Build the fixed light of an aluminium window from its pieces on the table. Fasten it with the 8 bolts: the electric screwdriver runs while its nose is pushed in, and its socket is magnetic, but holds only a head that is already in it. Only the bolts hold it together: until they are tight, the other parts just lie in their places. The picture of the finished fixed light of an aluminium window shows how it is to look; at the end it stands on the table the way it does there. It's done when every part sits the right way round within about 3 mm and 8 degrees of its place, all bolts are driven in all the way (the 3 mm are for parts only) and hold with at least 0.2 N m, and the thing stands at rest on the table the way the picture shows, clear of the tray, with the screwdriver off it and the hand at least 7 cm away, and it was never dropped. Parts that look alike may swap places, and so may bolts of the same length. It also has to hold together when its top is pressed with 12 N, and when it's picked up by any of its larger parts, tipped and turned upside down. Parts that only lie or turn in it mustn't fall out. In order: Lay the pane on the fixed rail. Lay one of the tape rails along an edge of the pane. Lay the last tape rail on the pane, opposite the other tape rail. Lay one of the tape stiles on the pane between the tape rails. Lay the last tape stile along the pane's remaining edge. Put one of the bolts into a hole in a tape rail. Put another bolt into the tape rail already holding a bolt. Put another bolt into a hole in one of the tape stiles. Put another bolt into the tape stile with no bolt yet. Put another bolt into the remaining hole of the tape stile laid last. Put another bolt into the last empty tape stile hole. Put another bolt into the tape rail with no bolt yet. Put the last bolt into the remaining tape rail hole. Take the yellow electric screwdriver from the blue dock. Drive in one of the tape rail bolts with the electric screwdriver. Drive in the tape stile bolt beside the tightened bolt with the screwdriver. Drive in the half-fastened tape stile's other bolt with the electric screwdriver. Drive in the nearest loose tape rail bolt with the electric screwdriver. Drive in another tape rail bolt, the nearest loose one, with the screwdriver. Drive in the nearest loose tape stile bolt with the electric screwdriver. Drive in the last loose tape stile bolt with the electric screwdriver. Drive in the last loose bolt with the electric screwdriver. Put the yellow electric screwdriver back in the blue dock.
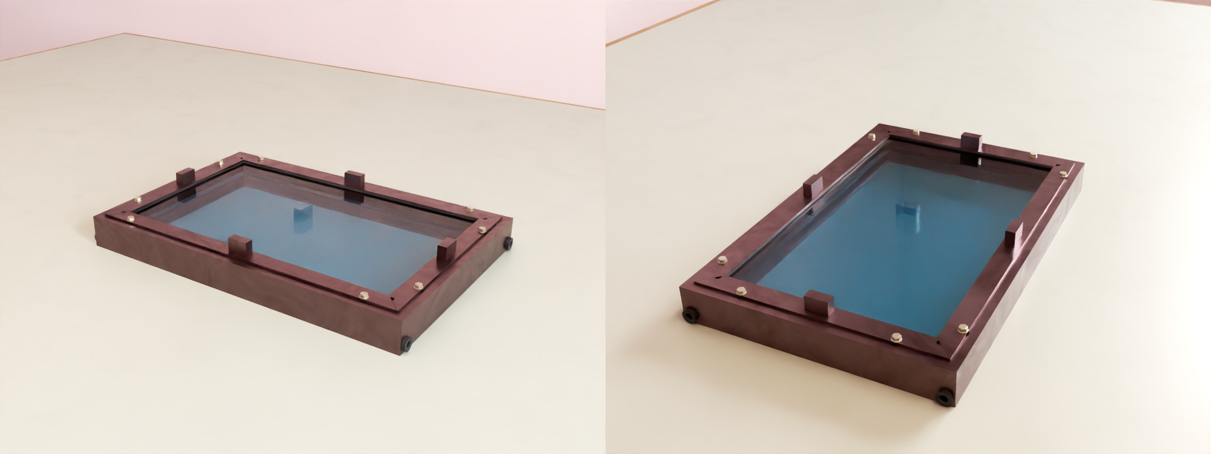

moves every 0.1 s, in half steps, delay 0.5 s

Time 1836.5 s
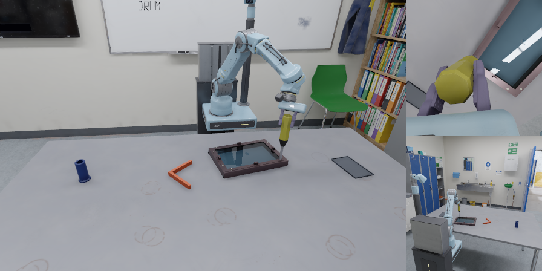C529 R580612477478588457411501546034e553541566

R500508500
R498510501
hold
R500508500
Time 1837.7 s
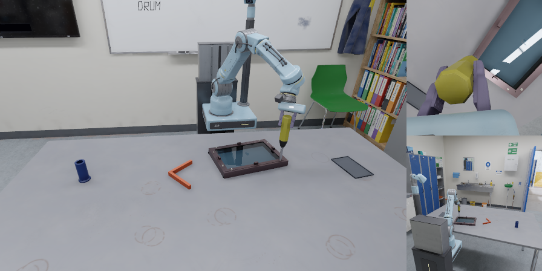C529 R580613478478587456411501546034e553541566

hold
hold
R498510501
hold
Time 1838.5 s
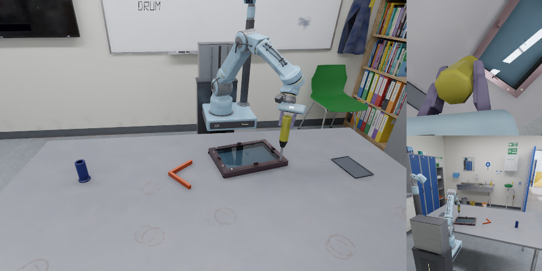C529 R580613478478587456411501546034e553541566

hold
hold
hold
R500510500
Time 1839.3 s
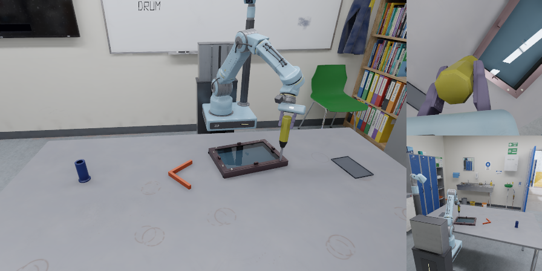C529 R580614478478587456411501546034e553541566

hold
hold
hold
hold
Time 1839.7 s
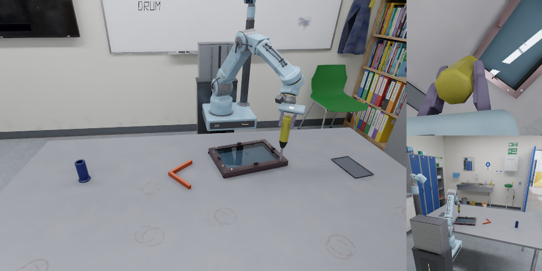C529 R580614478479587456411501546034e553541566

hold
hold
hold
hold
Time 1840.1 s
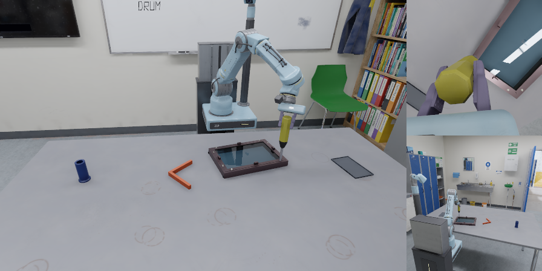C529 R580614478479587456411501546034e553541566

hold
hold
hold
hold
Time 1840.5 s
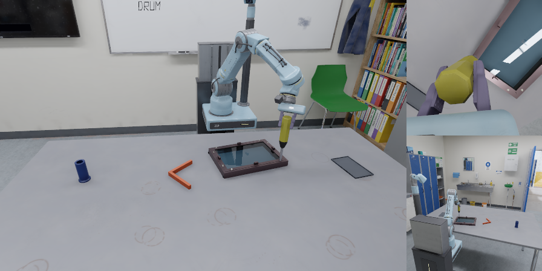C529 R580614478479587456411501546034e553541566

hold
hold
hold
hold
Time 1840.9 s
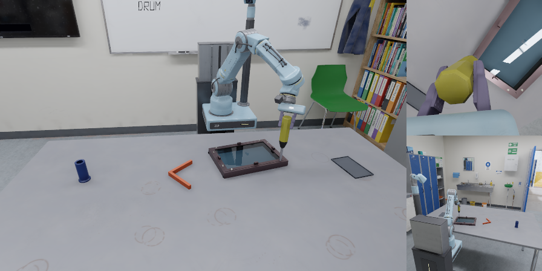C529 R580614478479587456411501546034e553541566

hold
hold
hold
hold
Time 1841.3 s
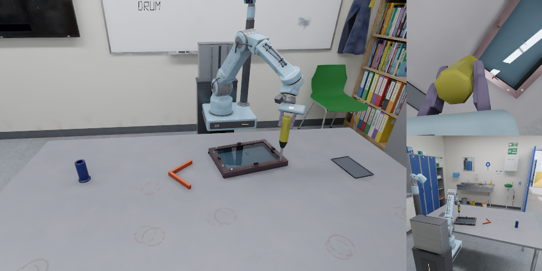C529 R580614478479587456411501546034e553541566

hold
hold
hold
hold
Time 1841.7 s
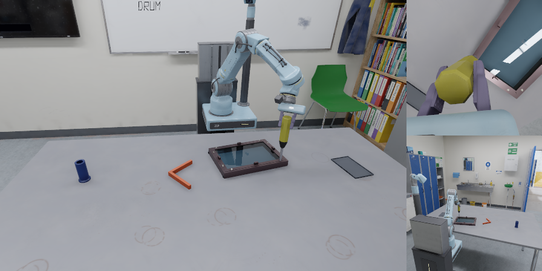C529 R580614478479587456411501546034e553541566

hold
hold
hold
hold
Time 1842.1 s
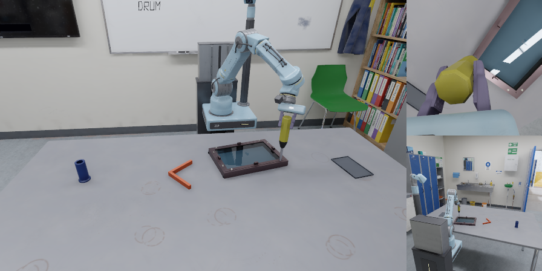C529 R580614478479587456411501546034e553541566

hold
hold
hold
hold
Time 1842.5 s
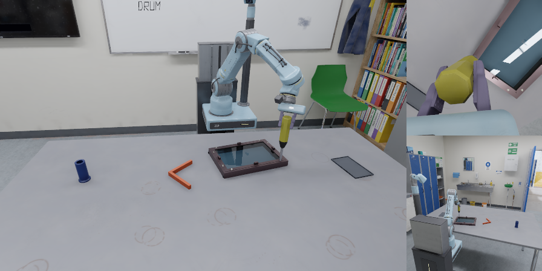C529 R580614478479587456411501546034e553541566

hold
hold
hold
hold
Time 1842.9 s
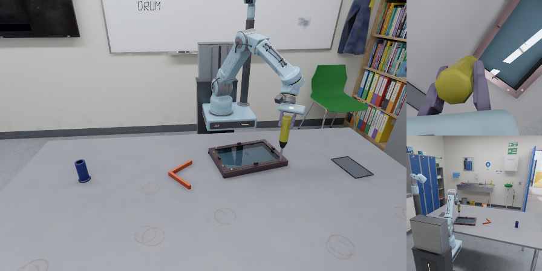C529 R580614478479587456411501546034e553541566

hold
hold
hold
hold
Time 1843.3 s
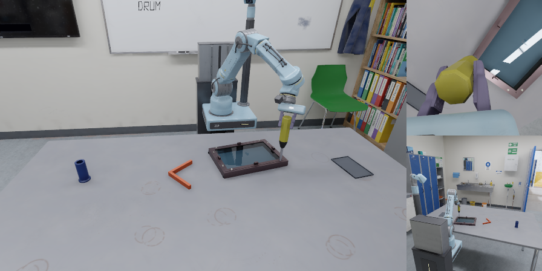C529 R580614478479587456411501546034e553541566

R500506500
R500498500
R497488499
R490476497502502499500
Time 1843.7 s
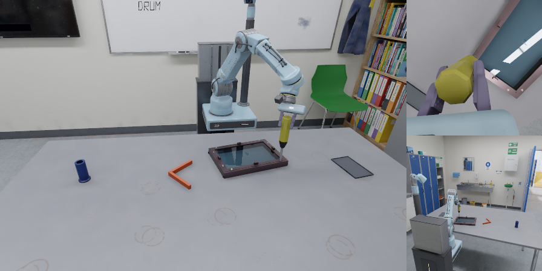C529 R580614478479587456411501546034e553541566

R474466493502508499500
R445468487500514500500
R426486482500520500500
R415494480502524499500
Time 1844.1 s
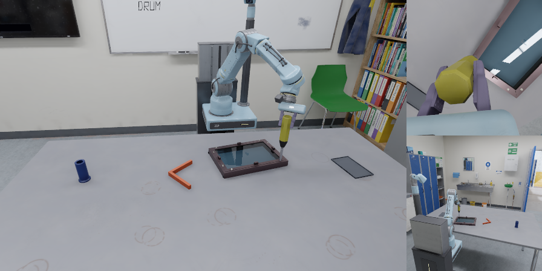C529 R580612477479588457411501546034e553541566

R415496480502526499500
R414498478500524500500
R411498477498524501500
R409496476498526501500
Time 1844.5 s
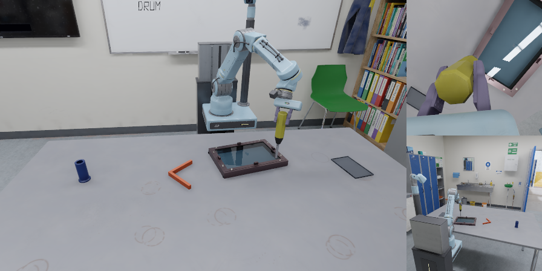C529 R567608474473588461418500557034e549540566

R406496475498528501500
R413498476498526501500
R426498482498522501500
R447498486498514501500
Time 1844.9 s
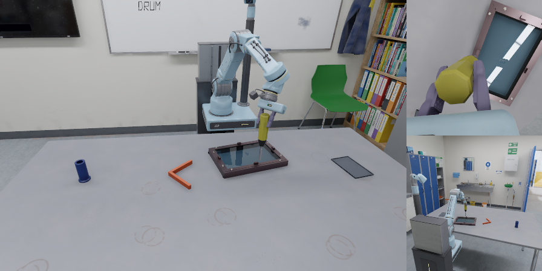C529 R551607470467588466428500569034e544542563

R467498492498510501500
R485498495
R497498499
hold
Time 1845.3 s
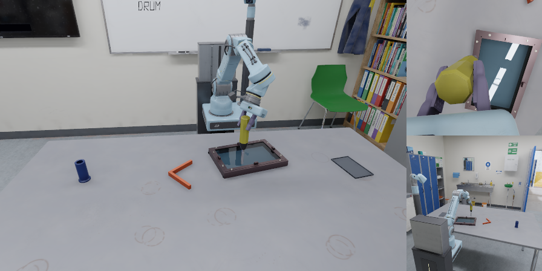C529 R532607465461588472443500582034e539545558

hold
hold
hold
hold
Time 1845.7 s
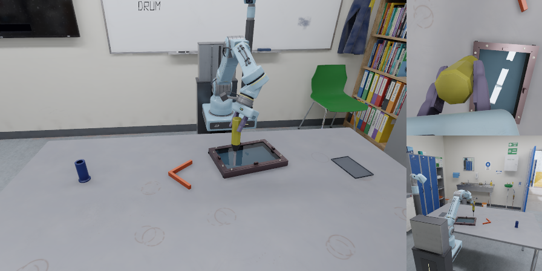C529 R527608464459588474446500584034e537547556

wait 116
R500498496503500501500
R501500487508500503500
R503502480510500505500
R501502476511500506500
R497500475511500506500
R498502477511500506500
R499504487
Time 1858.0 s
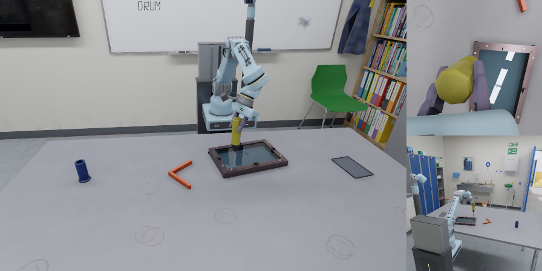C529 R527608462458588476446497584034e538549554

R502506495503500501500
R500502500
R500504500
hold
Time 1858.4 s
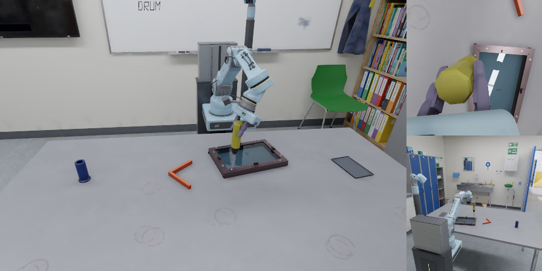C529 R527609457454588484446487583034e540559546

hold
hold
hold
hold
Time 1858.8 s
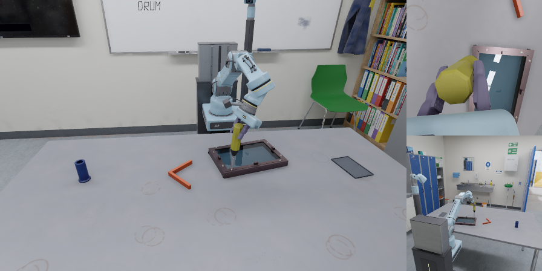C529 R527610456454588485447486583034e541561545

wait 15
R503500501
R504502500
R504504500
R500504500
R501504502
R501506502
R501506502501500502500
hold
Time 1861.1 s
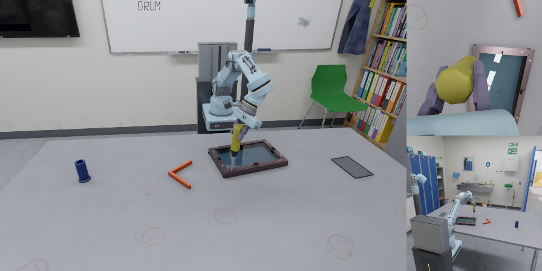C529 R528611456454588485447486583034e541561545

R496504506497500499500
R494504511494500496500
R491502514491500495500
R491504516491500493500
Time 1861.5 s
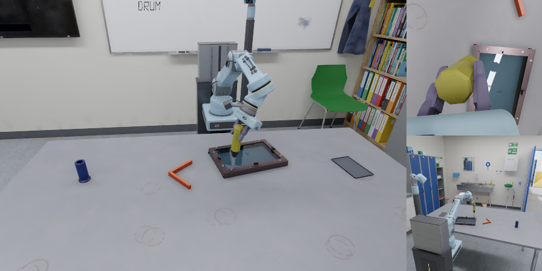C529 R528611457454587485446486583034e541561545

R490504517489500494500
R490504519491500495500
R494504513494502496500
R495504510497502497500
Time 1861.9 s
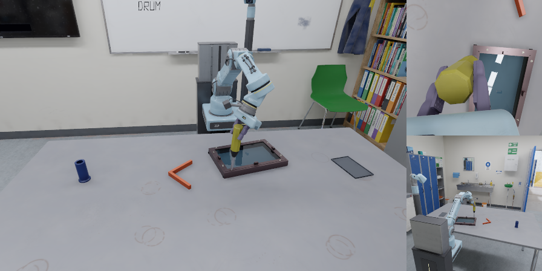C529 R527611458455587482446490584034e540556548

R498504505499500496500
hold
R501502497
R501502497500500500500
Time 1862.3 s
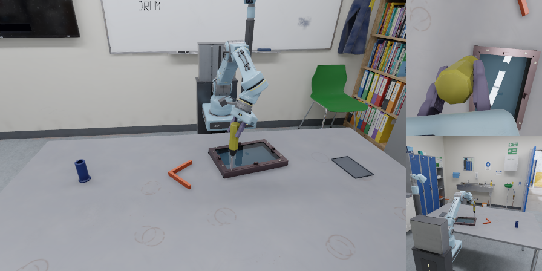C529 R525611462458587474446499584034e537549554

hold
hold
hold
hold
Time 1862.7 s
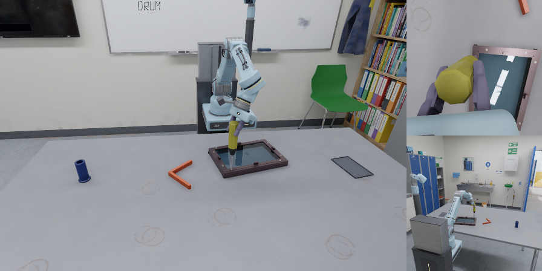C529 R525612463459587474446500584034e536548555

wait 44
R500504500
hold
hold
hold
R495504493506500498500
R492504486511500496500
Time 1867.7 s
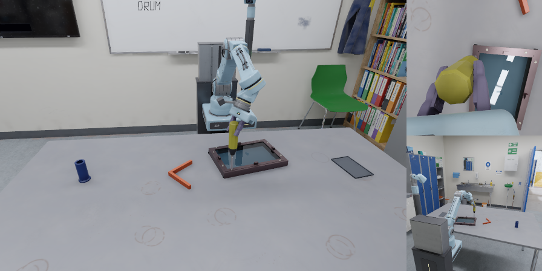C529 R525612463459587474446500584034e536548555

R501504487509500501500
R513504495504500509500
R519502503496500512500
R513504512491500510500
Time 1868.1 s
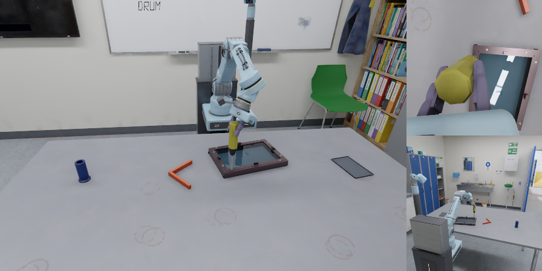C529 R525611462460588474446500584034e536549554

R503504518488500503500
R493502520488500496500
R484504513492500490500
R480502504497500488500
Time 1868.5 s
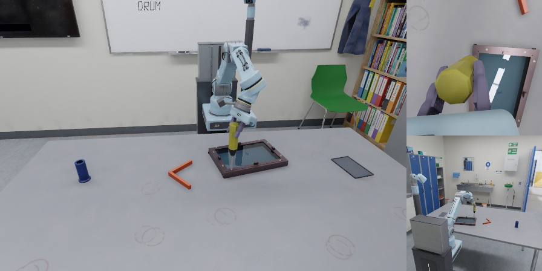C529 R526612461457587477446495584034e539551552

R481502495506500487500
R486502486510500492500
R495502487509500496500
R502500495504498500500
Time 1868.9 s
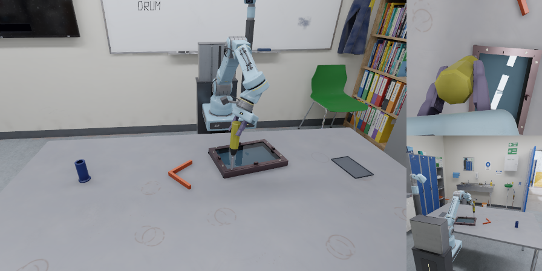C529 R526612464457585470446503584034e537545558

R506500500501498504500
R509500501500500504500
R508500499500500504500
R506500500500500504500
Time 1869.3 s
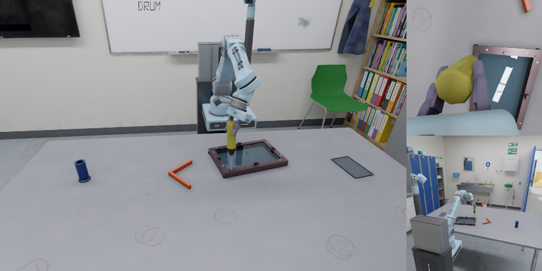C529 R522612463464589474447503585034e533548555

R506500500
R504502499501500502500
R502502499
R502500499500500500500
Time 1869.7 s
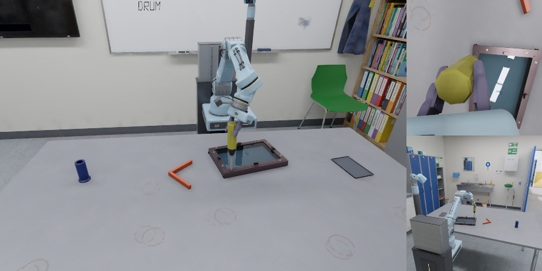C529 R524612463461588474446502584034e535548555

R500500500
hold
hold
hold
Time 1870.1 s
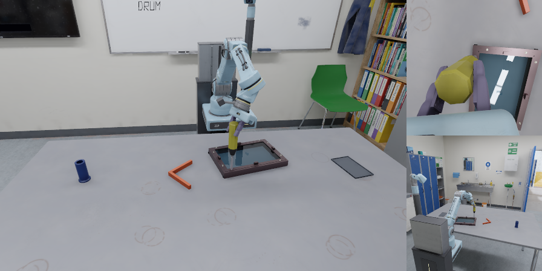C529 R525612462459588474446500584034e536548555

hold
hold
hold
hold
hold
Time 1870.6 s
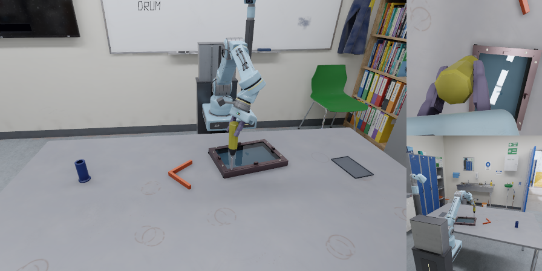C529 R525612462459588474446500584034e536548555

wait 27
R500504500
R500506500
hold
R500506500
hold
R500506500
hold
R500506500
R500506500
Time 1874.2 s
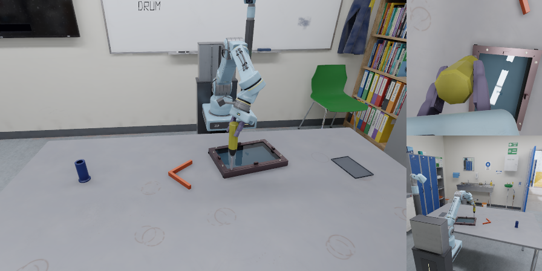C529 R525612463459587474446500584034e536548555

R500508500
hold
hold
hold
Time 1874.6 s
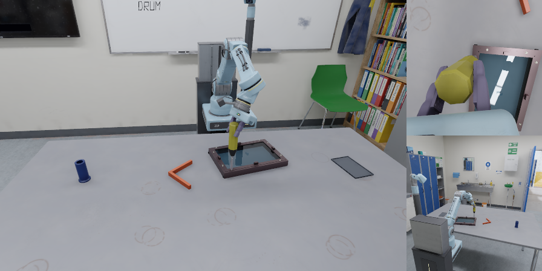C529 R525613463459587473446501584034e536548555

hold
hold
R500508500
hold
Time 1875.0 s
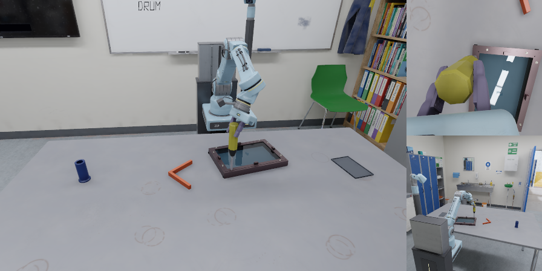C529 R525613463459587473446501584034e536548555

hold
hold
hold
hold
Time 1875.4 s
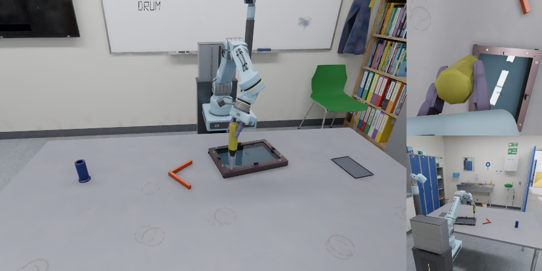C529 R525613463459587473446501584034e536548555

R499508498
hold
hold
R500506500
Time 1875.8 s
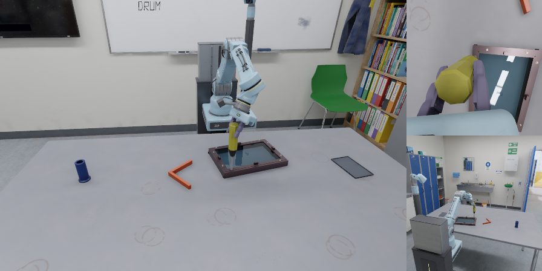C529 R525613463459587473446501584034e536548555

hold
R500508500
hold
hold
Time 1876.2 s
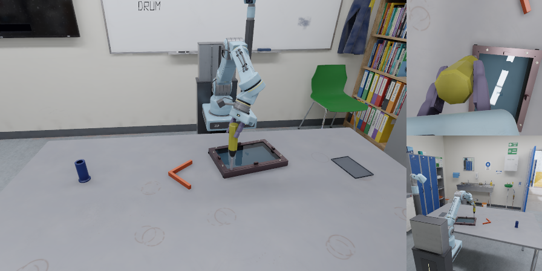C529 R525613463459587473446501584034e536548555

hold
hold
hold
hold
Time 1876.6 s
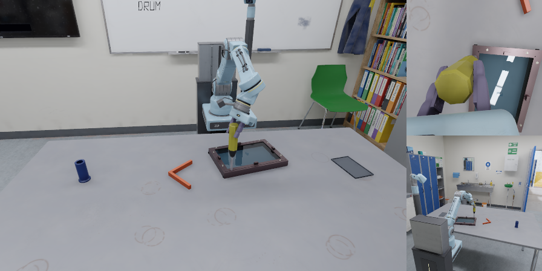C529 R525614463459587473446501584034e536548555

R500508500
hold
hold
hold
